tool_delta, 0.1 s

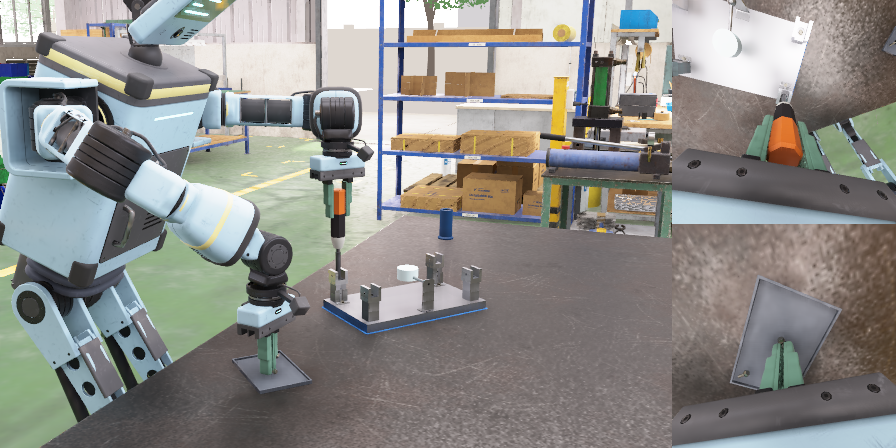R -120 543 1239, 0 100 0, -51 0 -86, 3. L 4 336 1583, 1 100 0, -86 0 -51, 30. Base. Camera 558, 0 22 97, 100 0 0

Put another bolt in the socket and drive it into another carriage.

R500500500500500500497 L500500506500500500470 B500500500
